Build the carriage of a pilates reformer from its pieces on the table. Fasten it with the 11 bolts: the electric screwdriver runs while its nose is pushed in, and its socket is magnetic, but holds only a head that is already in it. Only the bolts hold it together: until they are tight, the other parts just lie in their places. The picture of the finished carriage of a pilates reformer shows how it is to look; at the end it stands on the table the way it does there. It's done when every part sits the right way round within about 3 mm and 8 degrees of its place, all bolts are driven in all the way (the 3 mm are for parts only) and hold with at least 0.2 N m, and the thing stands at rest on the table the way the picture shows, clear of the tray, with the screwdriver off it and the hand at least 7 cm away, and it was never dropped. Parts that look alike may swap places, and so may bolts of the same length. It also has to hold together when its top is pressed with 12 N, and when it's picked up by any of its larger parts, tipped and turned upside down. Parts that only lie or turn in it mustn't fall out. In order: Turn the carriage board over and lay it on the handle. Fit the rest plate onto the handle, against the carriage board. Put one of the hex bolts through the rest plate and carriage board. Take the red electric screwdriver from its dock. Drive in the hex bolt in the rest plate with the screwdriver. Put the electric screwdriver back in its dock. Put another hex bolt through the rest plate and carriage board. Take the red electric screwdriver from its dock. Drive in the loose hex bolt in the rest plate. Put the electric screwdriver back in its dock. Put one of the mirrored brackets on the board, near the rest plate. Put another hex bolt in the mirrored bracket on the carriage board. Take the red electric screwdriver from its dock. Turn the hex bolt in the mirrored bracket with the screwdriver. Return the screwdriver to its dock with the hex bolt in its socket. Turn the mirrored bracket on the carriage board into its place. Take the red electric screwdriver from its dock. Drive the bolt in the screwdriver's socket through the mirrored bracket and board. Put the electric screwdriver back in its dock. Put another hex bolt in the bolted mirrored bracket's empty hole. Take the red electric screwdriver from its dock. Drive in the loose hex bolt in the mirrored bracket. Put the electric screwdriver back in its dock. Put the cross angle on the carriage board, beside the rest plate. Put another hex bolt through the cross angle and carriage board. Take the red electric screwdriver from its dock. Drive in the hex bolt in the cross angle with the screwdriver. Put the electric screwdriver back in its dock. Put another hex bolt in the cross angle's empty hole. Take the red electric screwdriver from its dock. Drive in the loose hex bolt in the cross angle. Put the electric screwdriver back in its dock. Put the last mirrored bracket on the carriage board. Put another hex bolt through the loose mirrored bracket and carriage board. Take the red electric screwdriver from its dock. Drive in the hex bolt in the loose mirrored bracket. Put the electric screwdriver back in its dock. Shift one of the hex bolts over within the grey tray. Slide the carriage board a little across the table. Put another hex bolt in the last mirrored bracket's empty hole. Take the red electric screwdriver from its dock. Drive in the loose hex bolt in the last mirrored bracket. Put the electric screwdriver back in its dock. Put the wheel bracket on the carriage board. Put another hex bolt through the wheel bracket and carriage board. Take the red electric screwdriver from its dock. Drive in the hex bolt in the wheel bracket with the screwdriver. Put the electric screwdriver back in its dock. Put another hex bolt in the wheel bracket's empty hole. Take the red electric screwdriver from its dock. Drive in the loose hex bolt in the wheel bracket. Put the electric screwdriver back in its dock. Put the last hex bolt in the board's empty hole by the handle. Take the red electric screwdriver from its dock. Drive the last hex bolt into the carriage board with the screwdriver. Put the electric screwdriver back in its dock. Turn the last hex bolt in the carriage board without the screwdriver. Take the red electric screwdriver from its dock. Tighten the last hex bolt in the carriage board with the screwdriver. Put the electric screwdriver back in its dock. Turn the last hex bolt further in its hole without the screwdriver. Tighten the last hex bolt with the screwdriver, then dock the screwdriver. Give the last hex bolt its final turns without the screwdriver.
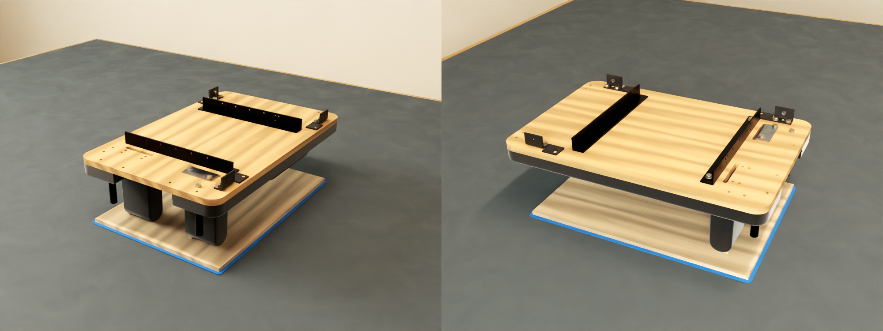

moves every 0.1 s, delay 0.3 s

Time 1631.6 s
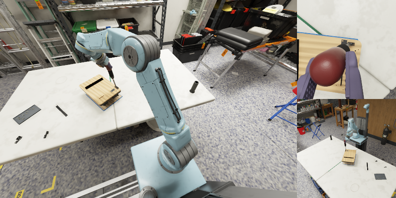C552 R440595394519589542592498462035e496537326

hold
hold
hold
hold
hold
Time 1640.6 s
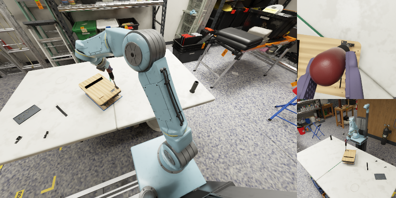C552 R442595388518583552593504463034e499532320

hold
hold
hold
hold
hold
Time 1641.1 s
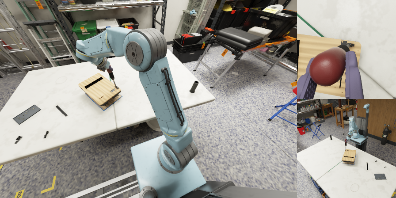C552 R442595388517583552593505463034e500532319

hold
hold
hold
hold
hold
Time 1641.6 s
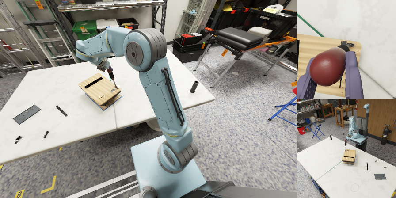C552 R442595388517583553593505463034e500532319

hold
hold
hold
hold
hold
hold
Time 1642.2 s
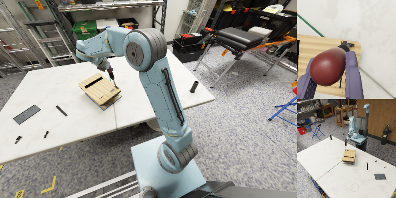C552 R442595388517583553593505463034e500532319

hold
hold
hold
hold
R498501499
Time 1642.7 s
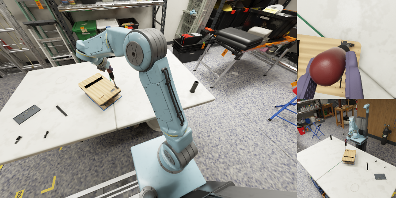C552 R442595388517583553593505463034e500532319

hold
hold
R498501499501500503500
hold
hold
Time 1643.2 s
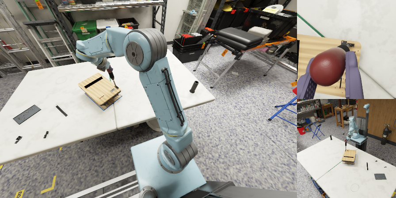C552 R442595388517583553593505463034e500532319

hold
hold
hold
hold
hold
